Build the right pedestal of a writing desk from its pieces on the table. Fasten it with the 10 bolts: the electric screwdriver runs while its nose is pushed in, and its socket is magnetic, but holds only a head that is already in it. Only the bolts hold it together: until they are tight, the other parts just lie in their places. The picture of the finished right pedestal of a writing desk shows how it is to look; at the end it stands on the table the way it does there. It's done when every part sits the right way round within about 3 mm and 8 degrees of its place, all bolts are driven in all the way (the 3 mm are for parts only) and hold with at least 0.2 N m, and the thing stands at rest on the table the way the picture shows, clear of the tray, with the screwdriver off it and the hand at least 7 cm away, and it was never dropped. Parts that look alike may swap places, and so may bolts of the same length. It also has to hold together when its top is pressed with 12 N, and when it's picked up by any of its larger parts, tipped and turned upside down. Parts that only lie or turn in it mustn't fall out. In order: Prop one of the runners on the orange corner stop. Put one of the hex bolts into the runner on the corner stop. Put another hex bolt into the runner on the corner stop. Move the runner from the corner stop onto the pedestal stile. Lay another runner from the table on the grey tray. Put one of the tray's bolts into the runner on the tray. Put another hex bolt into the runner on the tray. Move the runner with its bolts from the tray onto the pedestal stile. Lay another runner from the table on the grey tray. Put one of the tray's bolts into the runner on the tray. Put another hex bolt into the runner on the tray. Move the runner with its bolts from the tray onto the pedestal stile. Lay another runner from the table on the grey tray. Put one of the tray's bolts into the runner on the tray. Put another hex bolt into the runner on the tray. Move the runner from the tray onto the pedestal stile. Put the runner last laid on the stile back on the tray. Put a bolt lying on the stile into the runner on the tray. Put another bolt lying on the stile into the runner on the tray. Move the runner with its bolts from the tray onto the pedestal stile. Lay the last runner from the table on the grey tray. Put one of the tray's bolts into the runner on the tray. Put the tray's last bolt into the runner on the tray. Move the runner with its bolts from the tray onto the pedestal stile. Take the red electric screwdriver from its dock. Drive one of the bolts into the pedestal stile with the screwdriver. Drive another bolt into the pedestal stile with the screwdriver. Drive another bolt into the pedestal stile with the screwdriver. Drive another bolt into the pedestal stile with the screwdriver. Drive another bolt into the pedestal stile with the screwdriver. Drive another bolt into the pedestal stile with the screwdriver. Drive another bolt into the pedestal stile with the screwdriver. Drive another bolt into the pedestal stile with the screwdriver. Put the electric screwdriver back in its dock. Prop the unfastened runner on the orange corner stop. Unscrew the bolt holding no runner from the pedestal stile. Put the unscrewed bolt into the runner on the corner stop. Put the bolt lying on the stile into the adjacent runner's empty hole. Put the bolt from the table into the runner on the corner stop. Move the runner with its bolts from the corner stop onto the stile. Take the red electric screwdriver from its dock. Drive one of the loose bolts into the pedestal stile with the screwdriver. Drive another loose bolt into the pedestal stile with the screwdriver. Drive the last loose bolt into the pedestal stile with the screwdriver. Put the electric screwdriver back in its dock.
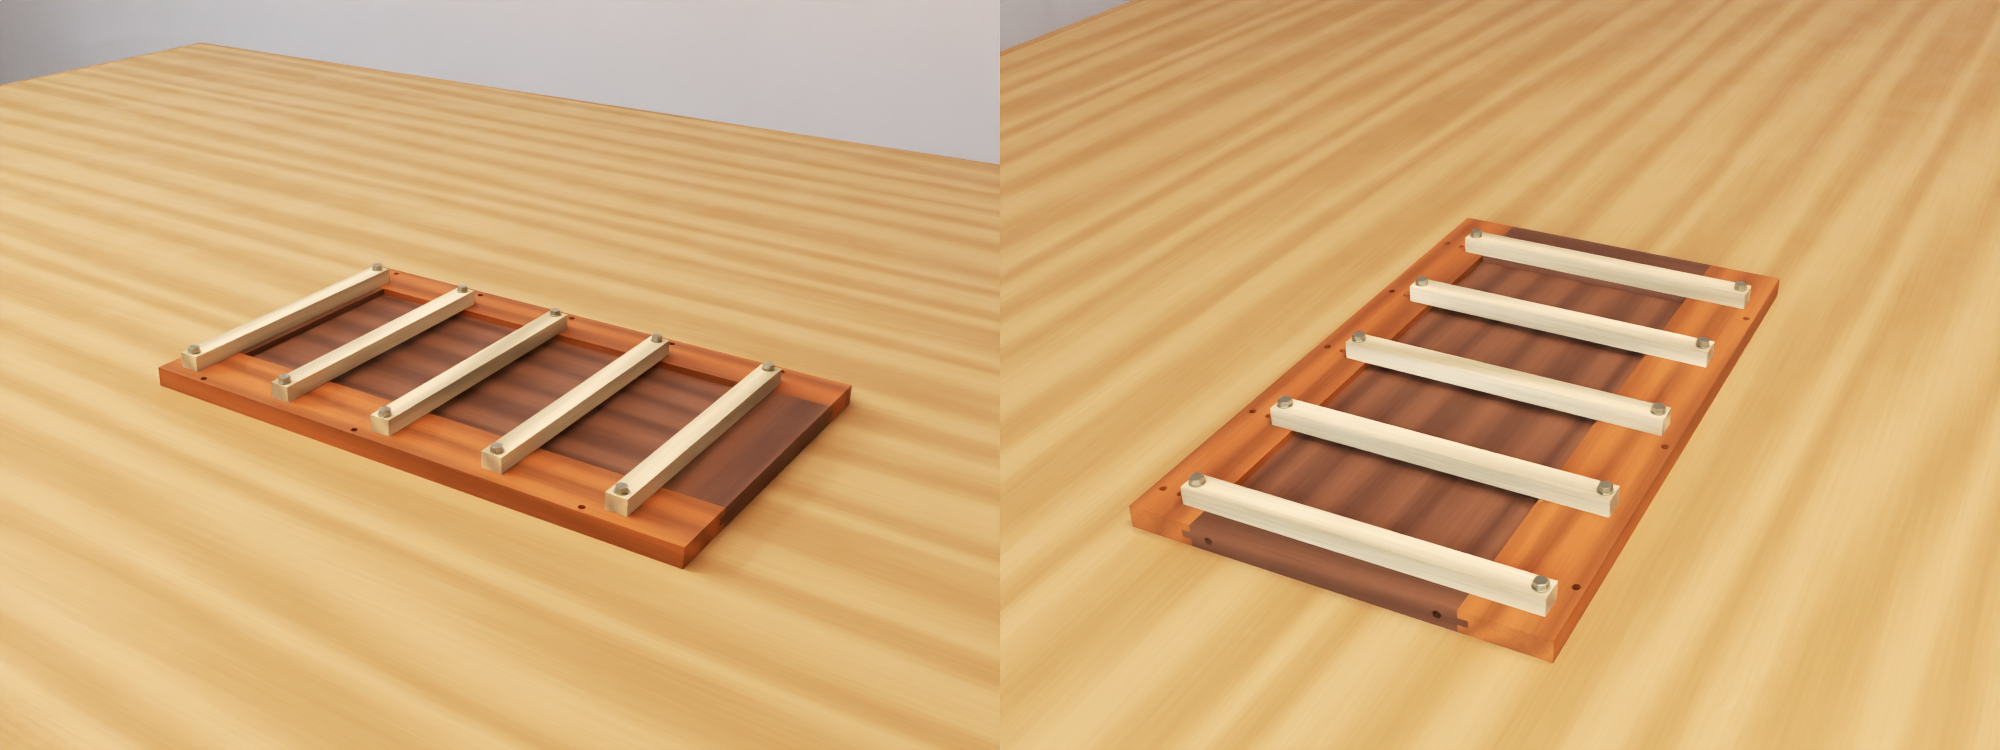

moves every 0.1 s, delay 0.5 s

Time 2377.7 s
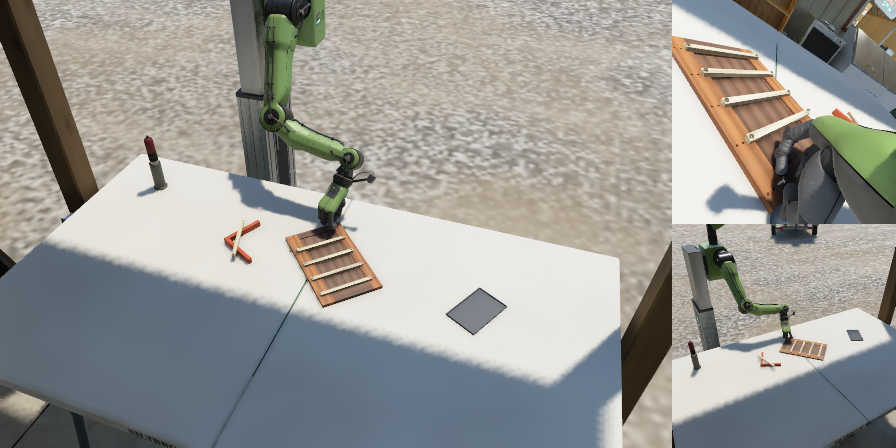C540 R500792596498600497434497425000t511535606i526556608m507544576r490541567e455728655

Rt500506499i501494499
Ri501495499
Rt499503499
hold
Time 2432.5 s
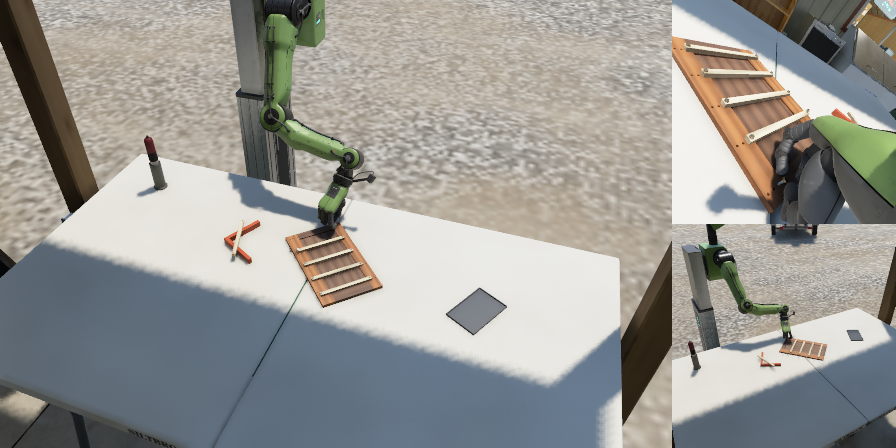C540 R500792596498600497434496425000t510536605i525556607m507544575r490541568e455728655

Rt500505499
hold
Rt499503500i501497499
Rt498502500
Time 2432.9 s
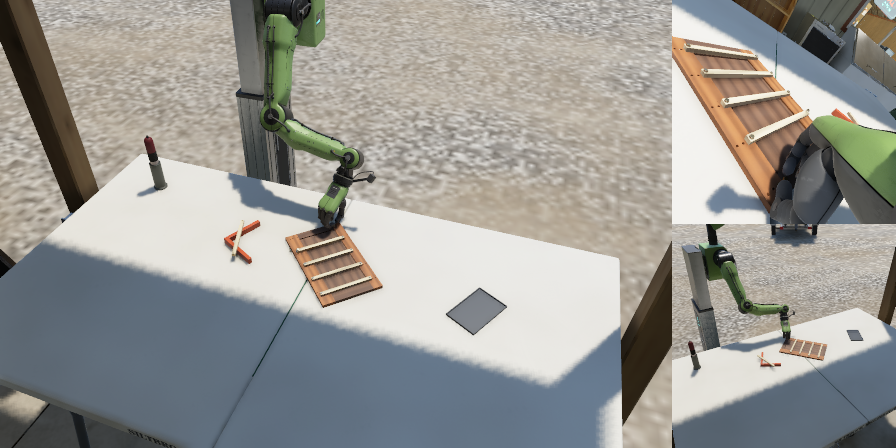C540 R500792596498600497434496425001t518535605i518558607m507544575r490541568e455727655

Ri501496499
Rt497503499i501497499
Ri502496499
Rt497504499
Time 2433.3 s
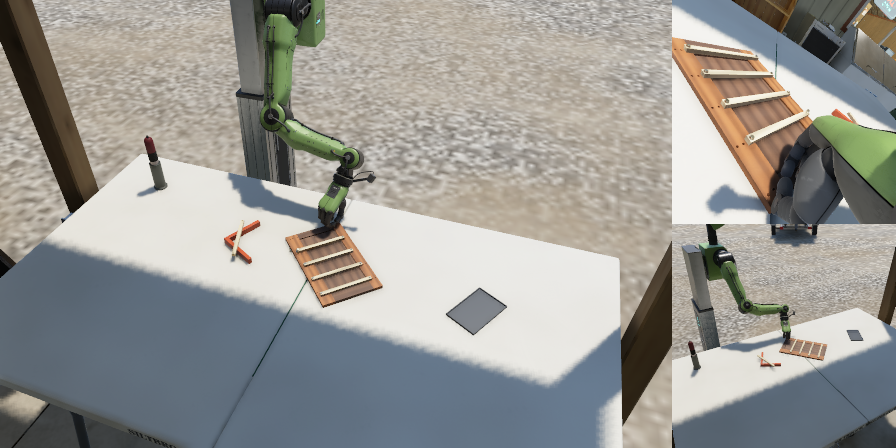C540 R500792596498600497434496425000t518538605i520554607m507544575r490541568e455727655

Ri501496499
Rt497500500i502500500
Rt496498500i504503500
Rt495497500i504505500
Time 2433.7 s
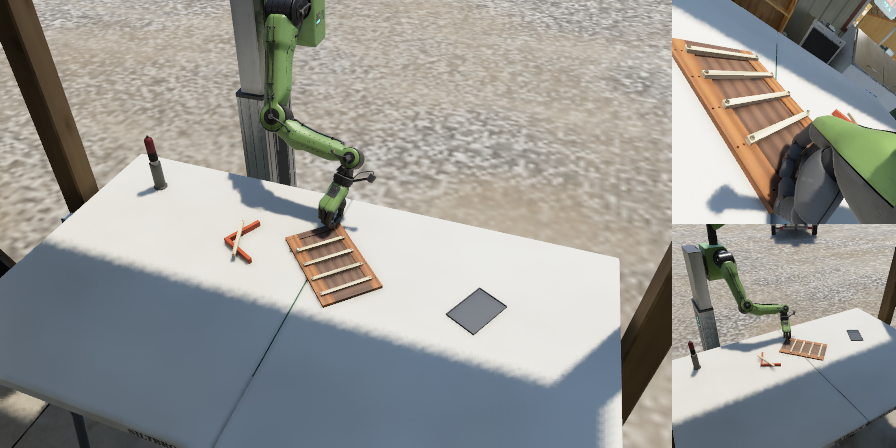C540 R500792596498600497434496425000t515538605i521553607m507544575r490541568e455727655

R500500500t498497500
Rt502497500i498504500
Rt507497500i494504500
Rt508498500i492504500
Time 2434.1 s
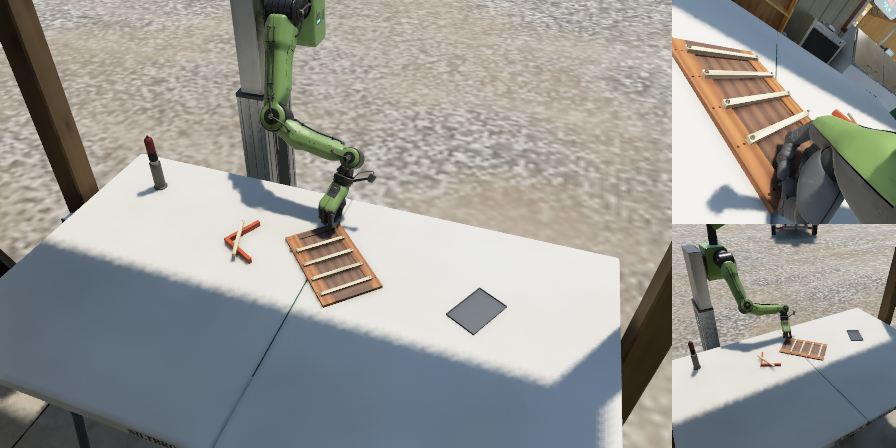C540 R500792596498600497434496425000t511539605i524551607m507544575r490541568e455727655

Rt506499500i494501500
Rt503501500i498497500
Rt501504500i500494500
Rt501505499i501493499
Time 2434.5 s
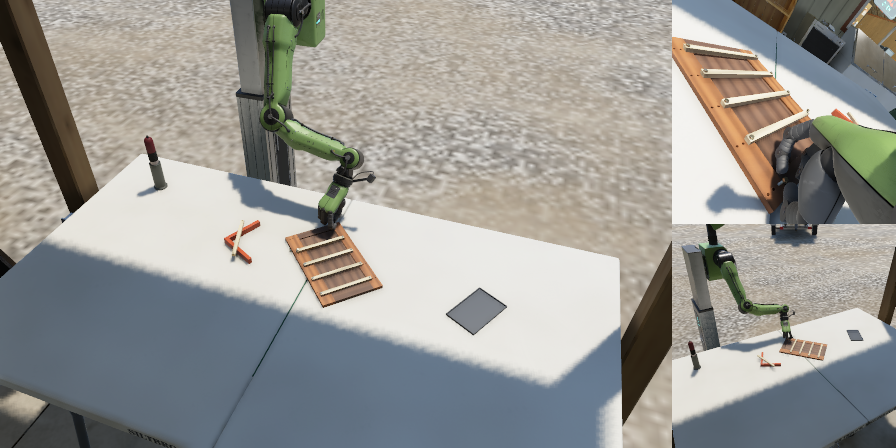C540 R500792596498600497434496425000t512535605i524557607m507544575r490541568e455727655

Rt500504499
Rt499503499
Rt498502499i501497499
Rt498503499i502497499
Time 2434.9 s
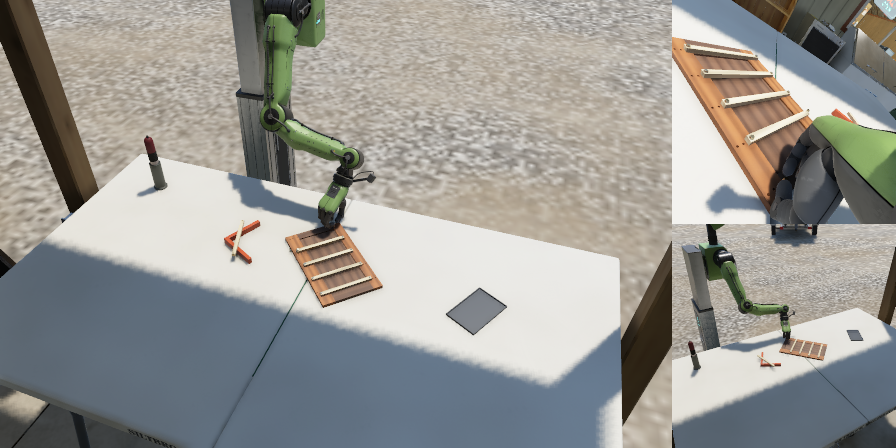C540 R500792596498600497434496425001t518535605i519557607m507544575r490541568e455727655

Rt497503499
Ri502496499
Rt498504499
Ri501496499
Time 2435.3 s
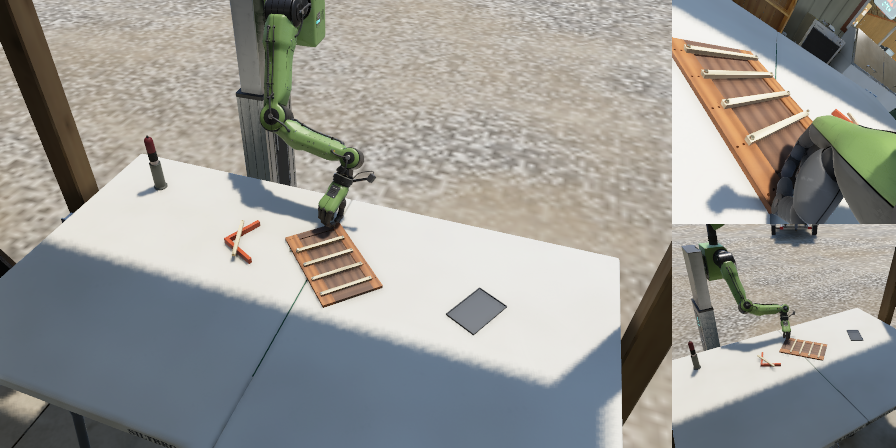C540 R500792596498600497434496425000t517538605i519554607m507544575r490541568e455727655

hold
Rt499501500i501499500
Rt497499500i503502500
Rt495497500i504505500
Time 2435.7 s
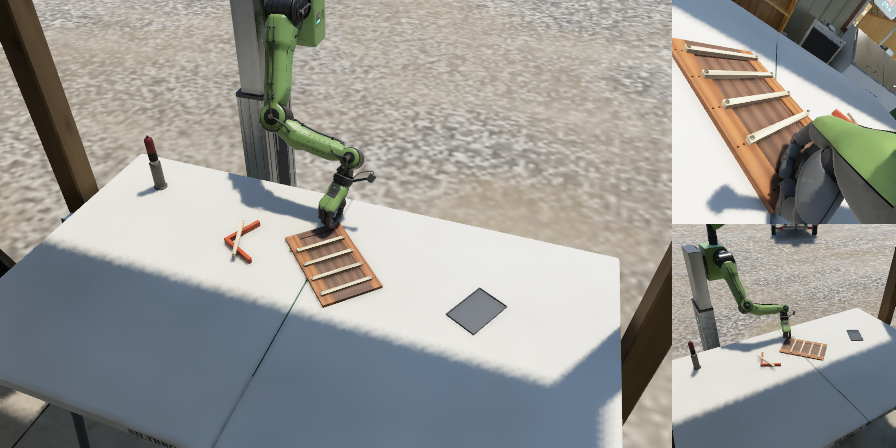C540 R500792596498600497434496425000t514539605i522552607m507544575r490541568e455727655

hold
Rt501497500i500504500
Rt505497500i496504500
Rt508497500i494503500
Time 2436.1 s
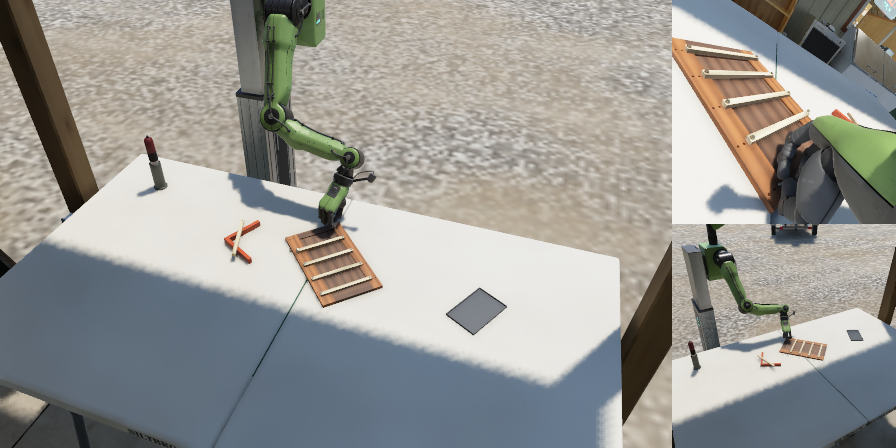C540 R500792596498600497434496425000t512540605i524551607m507544575r490541568e455727655

Rt499500500i501500500
Rt499500501i500500501r500500499
Rt502499502i497502501m500500499r500499498
Rt505498502i494503501
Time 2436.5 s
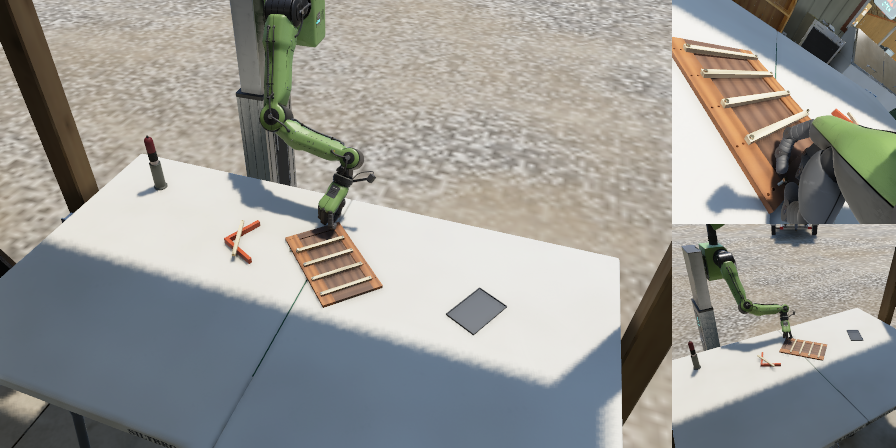C540 R500792596498600497434496425000t511536604i525557607m507544575r490541568e455727655

Rt504504501i496496500
Rt502505500i499495500
Ri500495500
Rt500498500i500499500
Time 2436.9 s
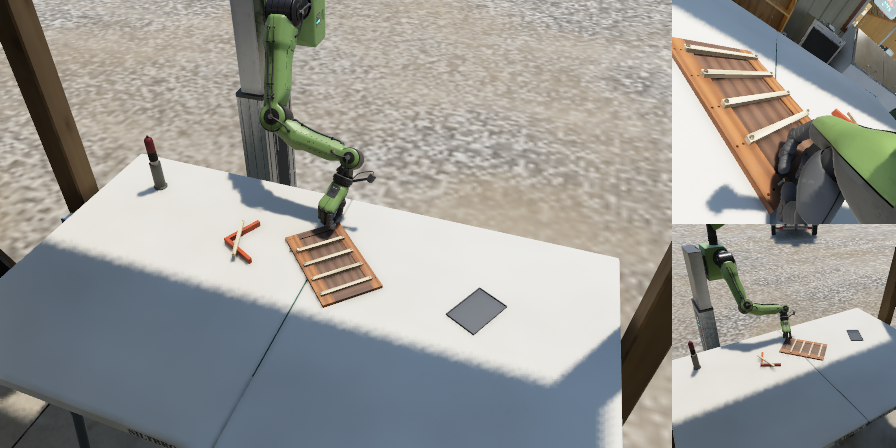C540 R500792596498600497434496425002t513535605i523558608m507544575r490541567e455727655

Rt500500499i500498499m500500499r500500499
Rm500500497r500500497
Rt501502499i501497499
Rm500500497r500500497
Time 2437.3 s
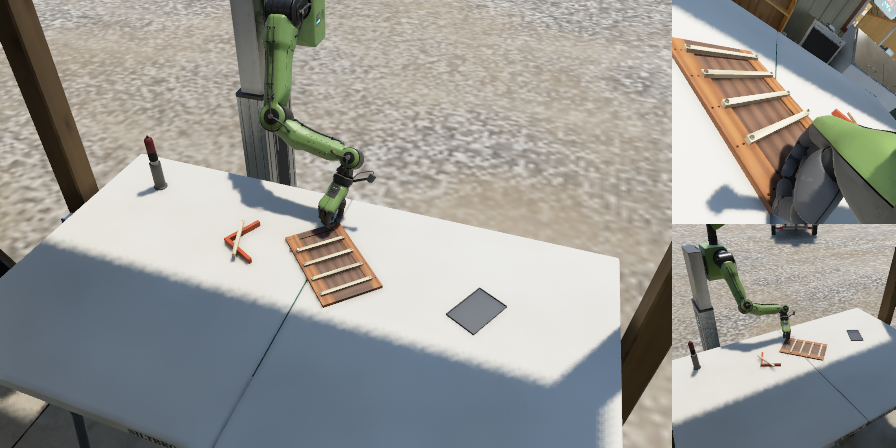C540 R500792596498600497434496425000t517538607i519556608m507544574r490540566e455727655

Rm500500497r500501498
Ri500498499r500501498
Rm500500498
hold
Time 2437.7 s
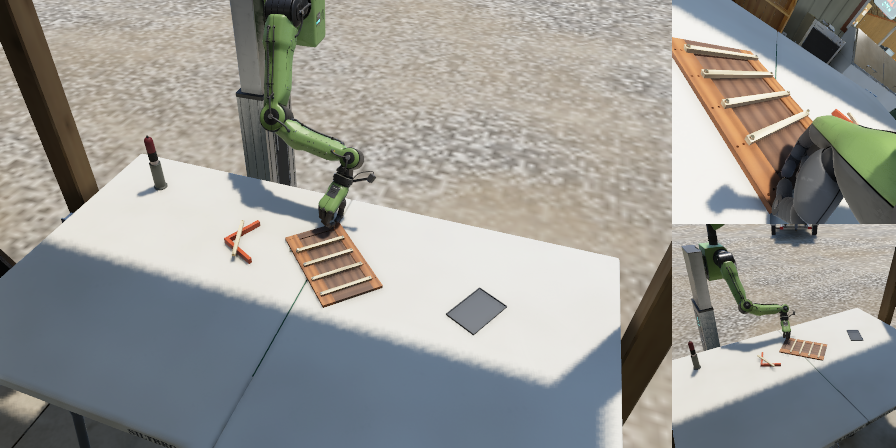C540 R500792596498600497434496425000t517537606i519555608m507544572r490540563e455727655

hold
hold
hold
hold
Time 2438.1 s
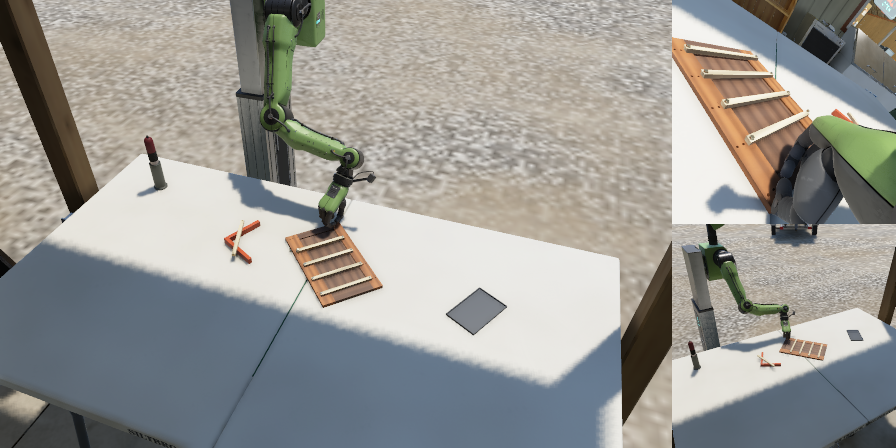C540 R500792596498600497434496425000t518537606i519554607m507544569r490541561e455727655

R500500500
hold
hold
Rt500502499
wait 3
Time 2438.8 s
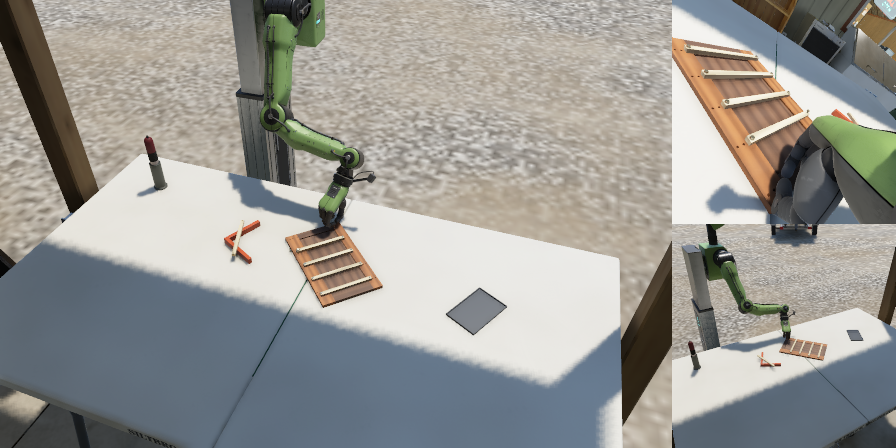C540 R500792596498600497434496425000t518537606i519554607m507544568r490541561e455727655

hold
hold
hold
hold
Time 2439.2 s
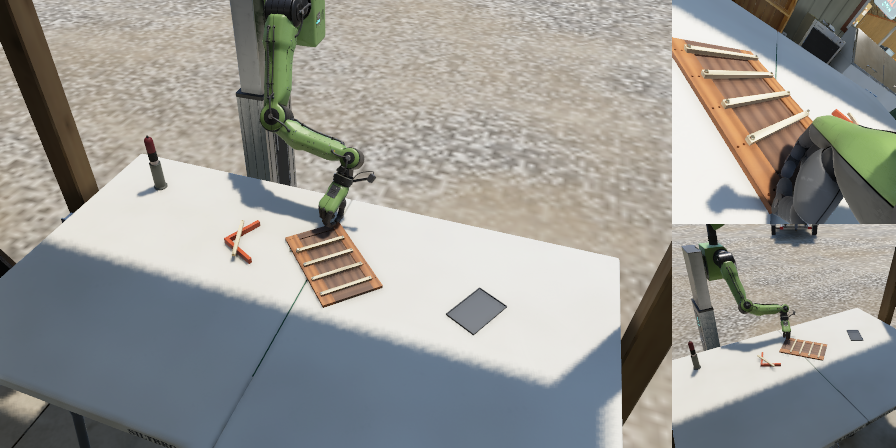C540 R500792596498600497434496425000t518538606i519554607m507544568r490541561e455727655

hold
hold
hold
hold
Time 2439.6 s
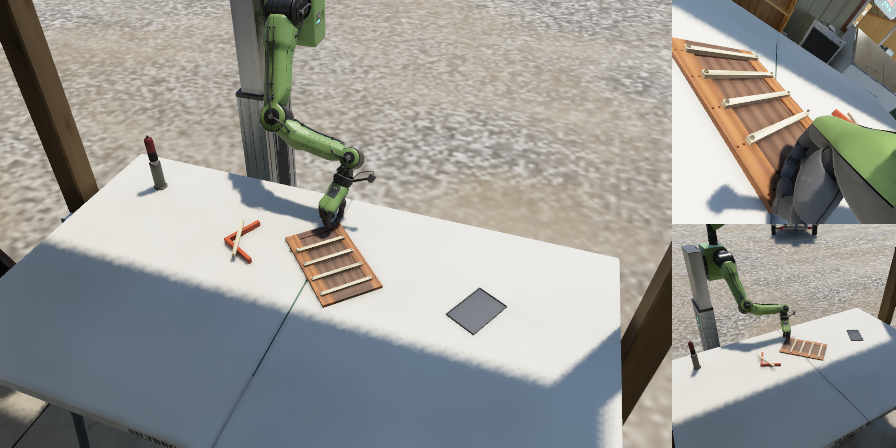C540 R500792596498600497434496425000t518538606i519554607m507544568r490541561e455727655

hold
hold
hold
hold
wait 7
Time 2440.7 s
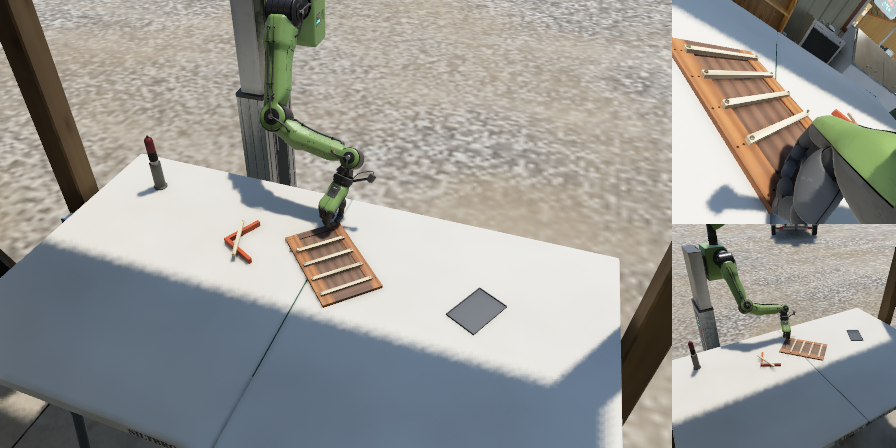C540 R500792596498600497434496425000t518538606i519554607m507544568r490541561e455727655

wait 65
R500499500
R500498500500500500500
R500496500
R500494500499500500500i500498499
R500493500
R500494500500500501500
R500494500500500501500
R501494500
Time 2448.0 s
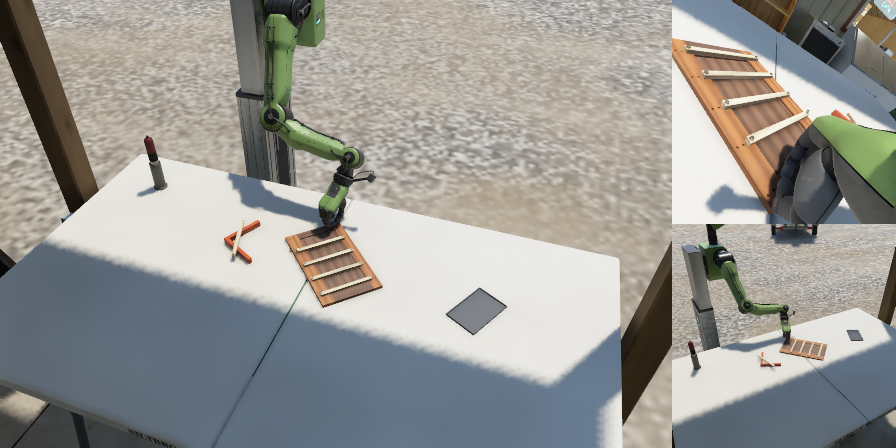C540 R500791596497600497434496425000t518538606i519554608m507544568r490541561e455727655

R500493500499500500500
R500493500
R500494501500500501500
R500495501
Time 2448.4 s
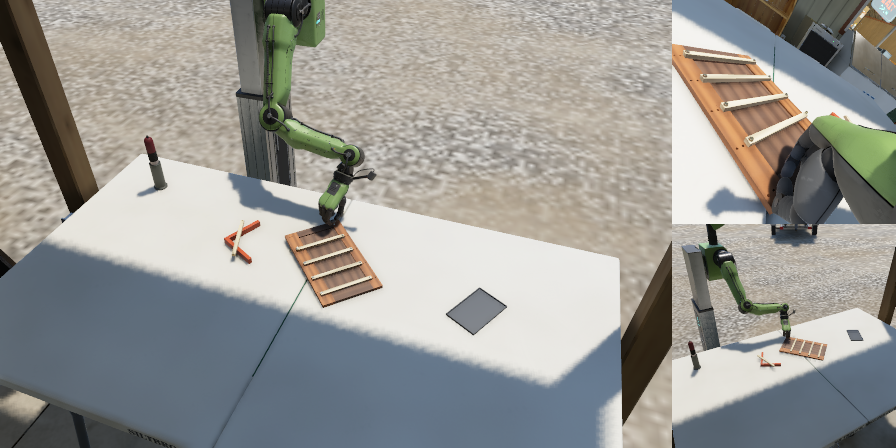C540 R500789596497600496434495425000t518538606i519554608m507544568r490541561e455727654

Rt500501500
hold
hold
hold
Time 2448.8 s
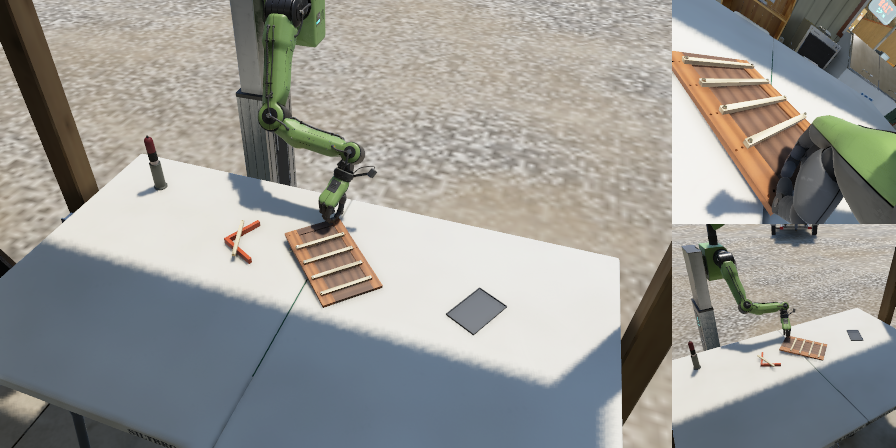C540 R500786596496600495434494425000t518538606i519554608m507544568r490541561e454726653

hold
hold
hold
hold
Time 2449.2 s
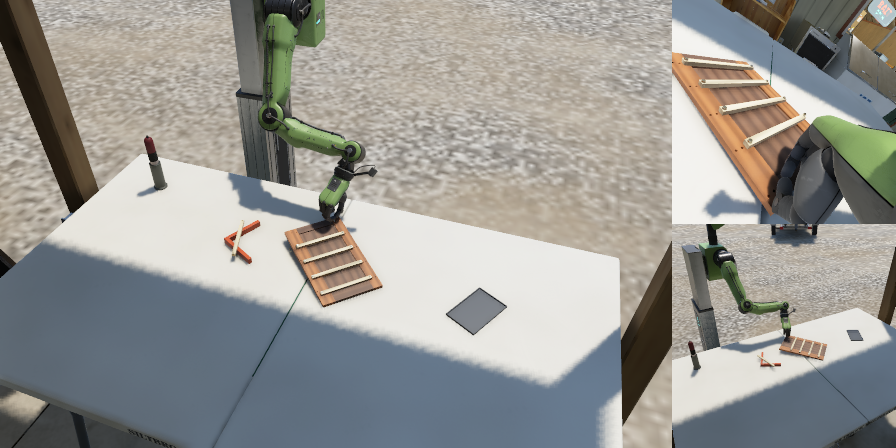C540 R500786596495600495434494425000t518538606i519554608m507544568r490541561e454726653

Ri501497498
hold
hold
hold
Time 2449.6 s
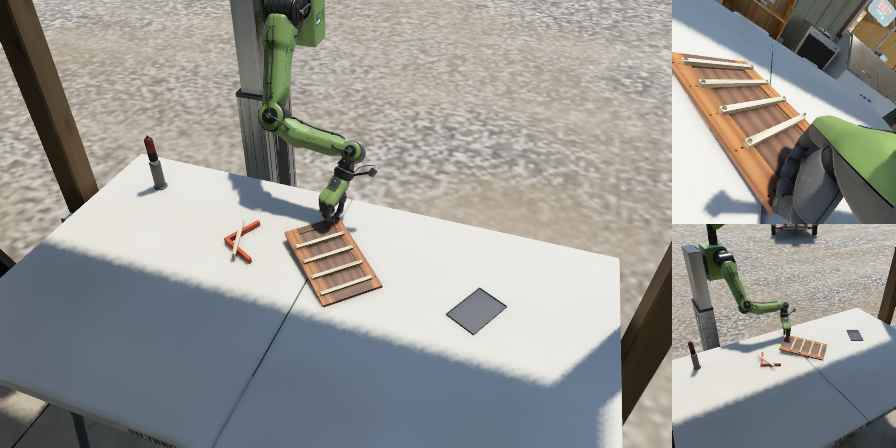C540 R500786596495600495434494425000t518538606i519554608m507544568r490541561e454726653

hold
hold
hold
hold
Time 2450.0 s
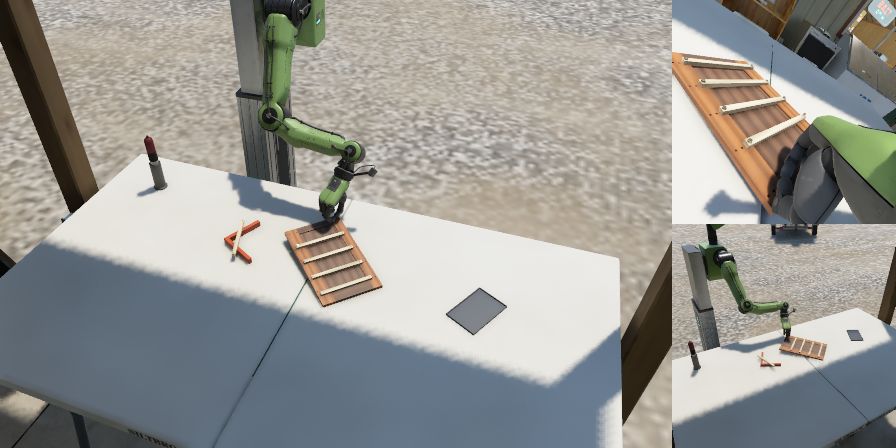C540 R500786596495600495434494425000t518538606i519554608m507544568r490541561e454726653

hold
hold
hold
hold
hold
hold
hold
hold
hold
hold
hold
hold
hold
hold
Rt500501500
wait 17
R500500501
R500503501
R500506500500500499500
R500507500500500499500
R500507501501500499500
R500507501
R501505500
R501503500
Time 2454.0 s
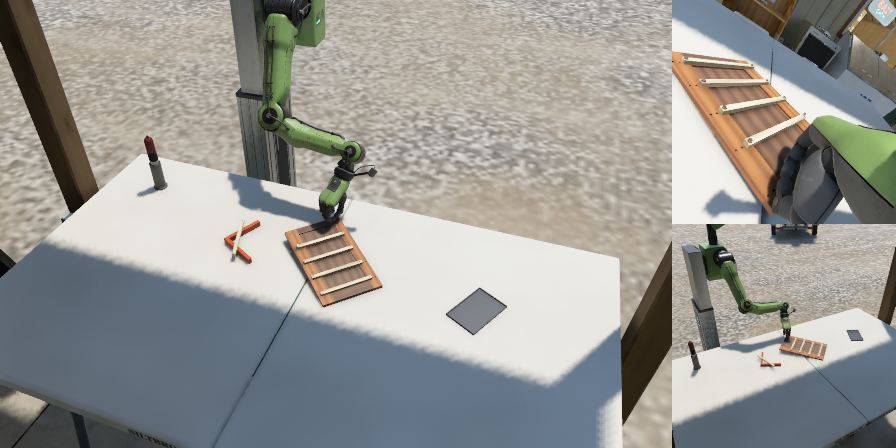C540 R500787596496600496434494425000t518538606i519554608m507544568r490541561e454726654

R500503500500500500500
R500503500
R500502500500500500500
hold
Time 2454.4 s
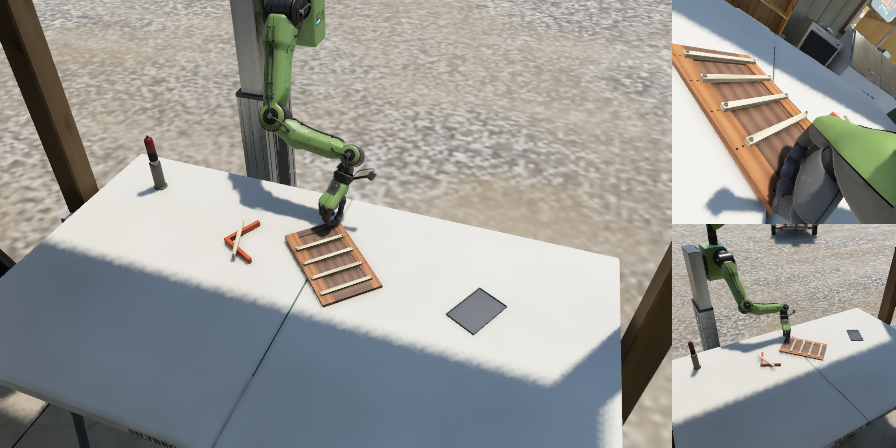C540 R500790596497600497434496425000t518538606i519553608m507544568r490541561e455727655

hold
hold
hold
hold
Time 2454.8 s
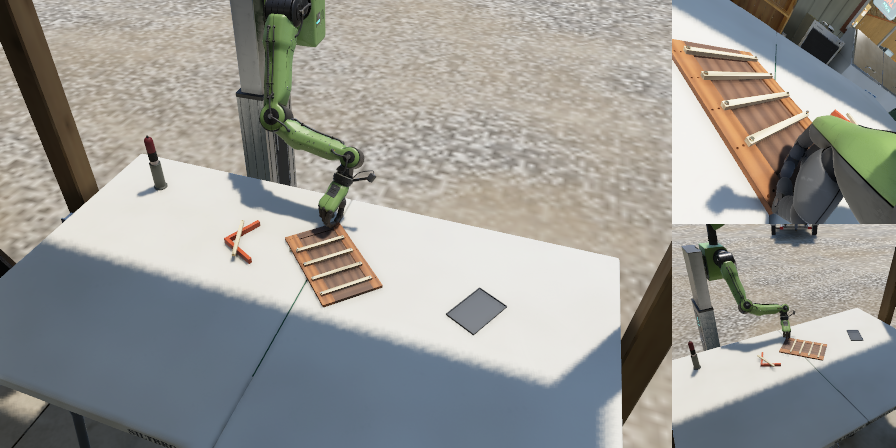C540 R500791596497600497434496425000t518538606i519553608m507544568r490541561e455727655

hold
hold
hold
hold
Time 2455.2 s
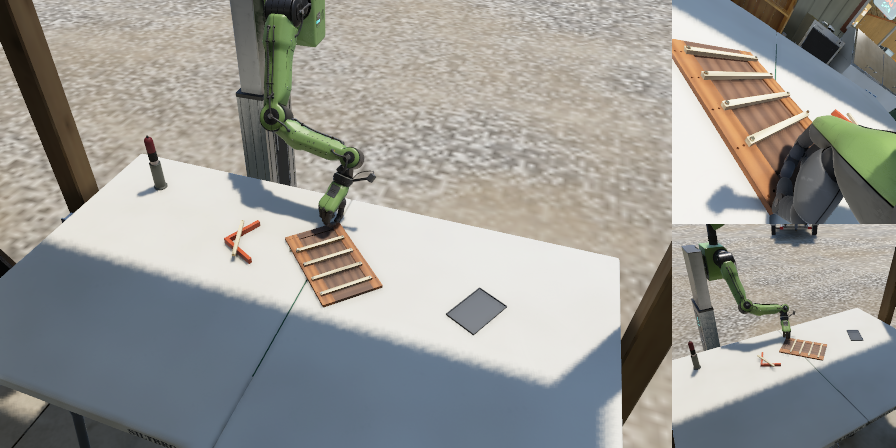C540 R500791596498600497434496425000t518538606i519553608m507544568r490541561e455727655

hold
hold
hold
hold
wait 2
